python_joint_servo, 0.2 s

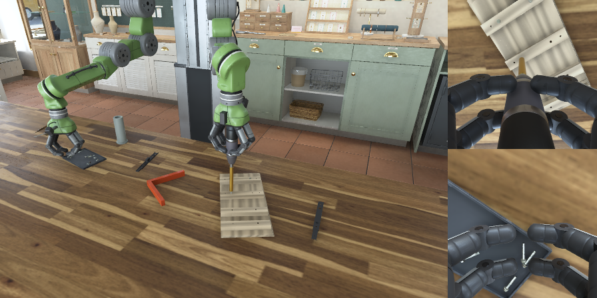R joints 4 0 73 12 32 -96 90, 572 -218 26, 8 4 -100, 42 -91 0, 9, tips 18 -13 130, 18 12 131, -18 13 130, -18 -13 131. L joints 28 17 60 31 52 -137 -71, 542 447 165, 0 0 -100, 9 100 0, 11, tips 19 14 130, 18 -13 130, -18 -11 130, -18 12 130. Torso joints 700. Base. Camera 1277 779 589, -80 -39 -46, -43 90 -1
right.servo_j([0.065, -0.006, 1.272, 0.214, 0.553, -1.678, 1.571])
right.gripper.move(0.009)
right.move_thumb(0.018, -0.013, 0.130)
right.move_index(0.018, 0.012, 0.131)
right.move_middle(-0.018, 0.013, 0.130)
right.move_ring(-0.018, -0.013, 0.131)
left.servo_j([0.494, 0.292, 1.045, 0.539, 0.903, -2.398, -1.246])
left.gripper.move(0.011)
left.move_thumb(0.019, 0.014, 0.130)
left.move_index(0.018, -0.013, 0.130)
left.move_middle(-0.018, -0.011, 0.130)
left.move_ring(-0.018, 0.012, 0.130)
torso.move(0.700)
base.move(0.000, 0.000, 0.000)

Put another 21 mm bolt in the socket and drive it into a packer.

right.servo_j([0.065, -0.007, 1.272, 0.214, 0.553, -1.678, 1.571])
right.move_thumb(0.018, -0.012, 0.130)
right.move_index(0.018, 0.013, 0.130)
right.move_ring(-0.018, -0.013, 0.130)
left.servo_j([0.493, 0.285, 1.044, 0.546, 0.898, -2.392, -1.250])
left.gripper.move(0.000)
left.move_thumb(0.019, 0.010, 0.128)
left.move_index(0.021, -0.005, 0.125)
left.move_middle(-0.015, -0.005, 0.127)
left.move_ring(-0.015, 0.003, 0.125)
